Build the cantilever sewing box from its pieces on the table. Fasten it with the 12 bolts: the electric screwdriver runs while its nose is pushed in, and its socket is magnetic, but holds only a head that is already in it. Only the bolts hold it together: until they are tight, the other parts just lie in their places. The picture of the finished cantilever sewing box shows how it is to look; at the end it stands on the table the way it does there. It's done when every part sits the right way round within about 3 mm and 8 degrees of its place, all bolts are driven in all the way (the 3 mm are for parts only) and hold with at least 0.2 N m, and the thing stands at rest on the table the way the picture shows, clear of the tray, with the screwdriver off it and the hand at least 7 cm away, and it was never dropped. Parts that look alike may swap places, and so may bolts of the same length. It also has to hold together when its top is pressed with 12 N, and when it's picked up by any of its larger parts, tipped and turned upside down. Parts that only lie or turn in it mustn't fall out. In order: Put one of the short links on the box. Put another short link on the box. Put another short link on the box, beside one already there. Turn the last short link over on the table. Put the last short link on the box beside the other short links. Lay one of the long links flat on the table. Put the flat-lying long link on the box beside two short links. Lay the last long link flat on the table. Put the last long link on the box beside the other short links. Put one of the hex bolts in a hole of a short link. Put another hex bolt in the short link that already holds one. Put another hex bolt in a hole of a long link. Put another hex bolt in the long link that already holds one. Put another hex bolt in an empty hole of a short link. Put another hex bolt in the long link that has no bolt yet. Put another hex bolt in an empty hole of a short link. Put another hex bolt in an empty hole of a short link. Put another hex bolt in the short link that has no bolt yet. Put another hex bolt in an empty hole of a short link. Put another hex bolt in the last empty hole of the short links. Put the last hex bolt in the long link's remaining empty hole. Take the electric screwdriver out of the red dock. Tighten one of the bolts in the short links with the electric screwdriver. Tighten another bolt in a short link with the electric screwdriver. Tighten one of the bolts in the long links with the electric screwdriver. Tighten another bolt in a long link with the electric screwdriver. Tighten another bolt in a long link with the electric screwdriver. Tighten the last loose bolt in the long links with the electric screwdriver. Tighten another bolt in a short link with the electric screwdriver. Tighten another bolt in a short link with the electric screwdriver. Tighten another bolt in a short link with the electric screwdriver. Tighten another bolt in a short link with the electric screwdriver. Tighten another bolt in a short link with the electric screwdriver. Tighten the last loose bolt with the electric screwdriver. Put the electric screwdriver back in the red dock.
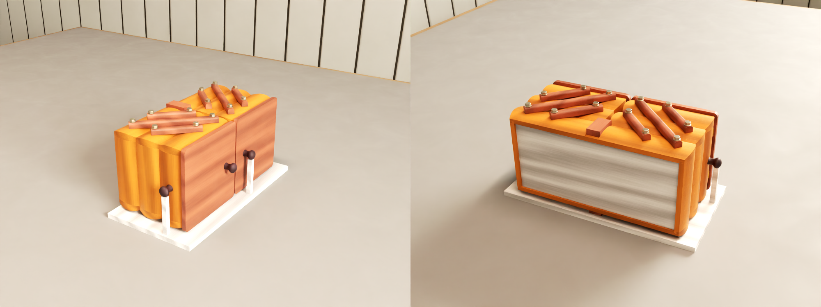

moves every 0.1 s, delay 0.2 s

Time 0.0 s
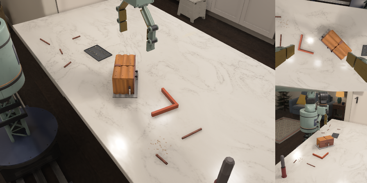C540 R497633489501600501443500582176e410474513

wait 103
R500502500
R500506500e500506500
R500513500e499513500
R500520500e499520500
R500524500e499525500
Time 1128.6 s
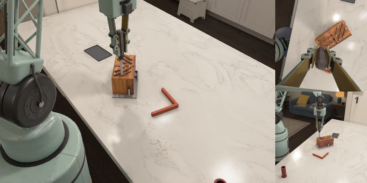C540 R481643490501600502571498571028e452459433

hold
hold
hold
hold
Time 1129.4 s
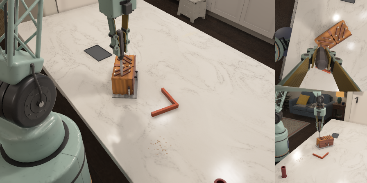C540 R481643490501600502571498571028e452459433

hold
hold
hold
hold
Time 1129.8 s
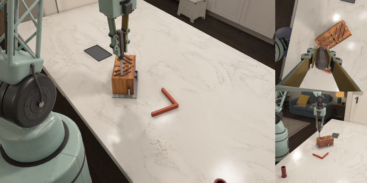C540 R481643490501600502571498571028e452459433

hold
hold
hold
hold
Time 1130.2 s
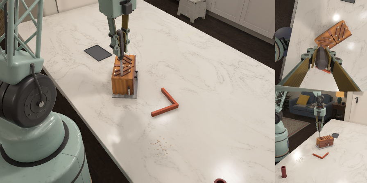C540 R481643490501600502571498571028e452459433

hold
hold
hold
hold
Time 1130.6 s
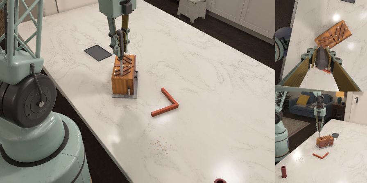C540 R481643490501600502571498571028e452459433

hold
hold
hold
hold
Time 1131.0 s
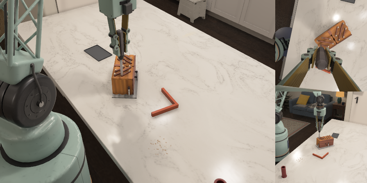C540 R481643490501600502571498571028e452459433

hold
hold
hold
hold
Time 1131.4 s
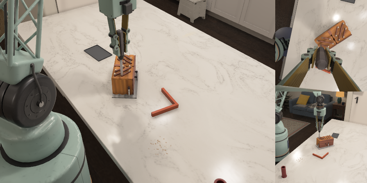C540 R481643490501600502571498571028e452459433

hold
hold
hold
hold
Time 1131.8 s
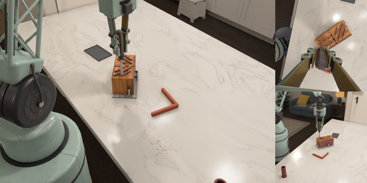C540 R481643490501600502571498571028e452459433

hold
hold
hold
hold
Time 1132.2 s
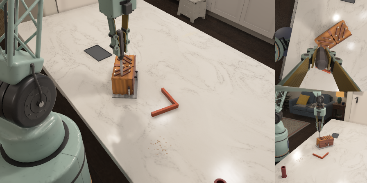C540 R481643490501600502571498571028e452459433

hold
hold
hold
hold
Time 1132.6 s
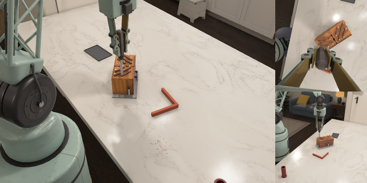C540 R481643490501600502571498571028e452459433

hold
hold
hold
hold
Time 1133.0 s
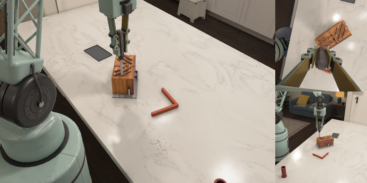C540 R481643490501600502571498571028e452459433

hold
R500501500500499500500
R500500500500497500500
R500499500500497500500
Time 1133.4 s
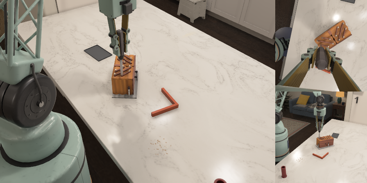C540 R481643490501600502571498571028e452459433

R500499500500497500500
R500498500
R500497500
R500496500
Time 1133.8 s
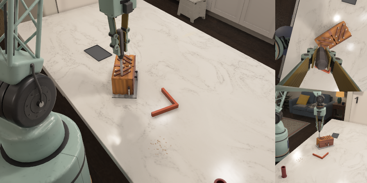C540 R481642490501600502568498573028e451459432

R500495500
R500496500
R500497500
hold
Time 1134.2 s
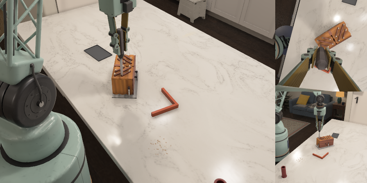C540 R481641490501600502567498574028e451459431

hold
hold
hold
hold
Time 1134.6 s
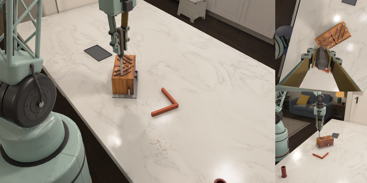C540 R481641490501600502567498574028e451459431

hold
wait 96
R500497501
R501495503
R505495510
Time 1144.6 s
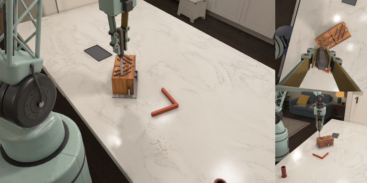C540 R481640490501600502567498574028e451458431

R510497517
R514499523
R514499525
R512499522
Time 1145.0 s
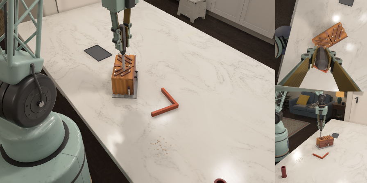C540 R484639496500600501567499574028e453460434

R509499518
R506500511
R503500505
R501500501
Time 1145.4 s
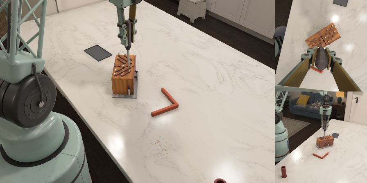C540 R488639504500600501567499574028e455462439

R500501500
R500502500
R500501500500499500500
R500501500500490500500
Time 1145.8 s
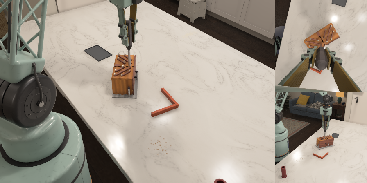C540 R489640505501600502567498574028e455463440

R500501500500478500500
R500501500500469500500
R500501500500463500500
R501501500500460500500
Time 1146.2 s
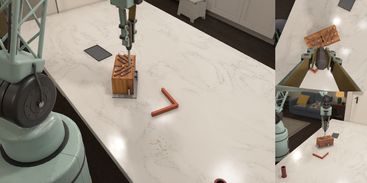C540 R489640505501600502550498587028e456463440

R500501500500460500500
R500500499500460500500
R500500499500460500500
R500500499500462500500
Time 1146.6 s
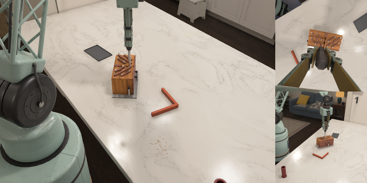C540 R489641505500600502485498599028e456463441

R500500500499468500500
R500500500500477500500
R500500500500489500500
hold
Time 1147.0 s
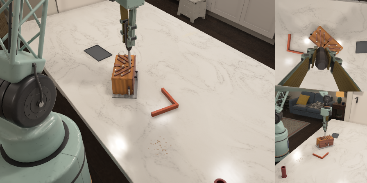C540 R489641505500600501441499581028e456463441

hold
hold
hold
hold
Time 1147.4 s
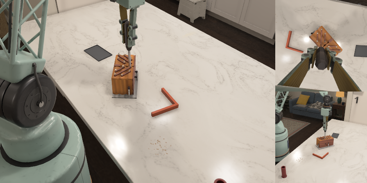C540 R489641505500600501439499579028e456463441

hold
hold
hold
hold
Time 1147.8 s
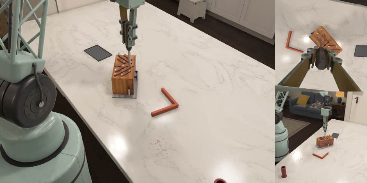C540 R489641505500600502439499580028e456463441

hold
hold
hold
hold
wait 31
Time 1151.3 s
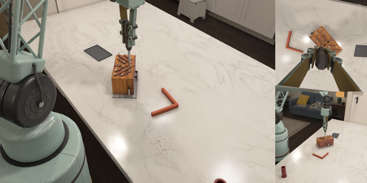C540 R489641505500600502439499580028e456463441

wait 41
R500500500500500501500
R501500500
R501500500499501501500
R501500500499503501500
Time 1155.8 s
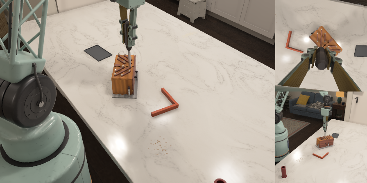C540 R489641505499600501439498580028e456463441

R501500500499512501500
R501500500500525501500
R501501500500535500500
R501501501500539500500
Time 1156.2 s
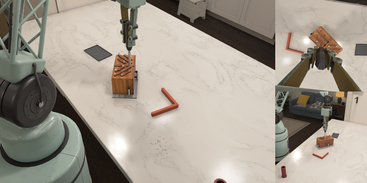C540 R490641505498600501446498584028e457464441

R500501501499540500500
R500501501499541500500
R499501501500540500500
R499501500500540499500
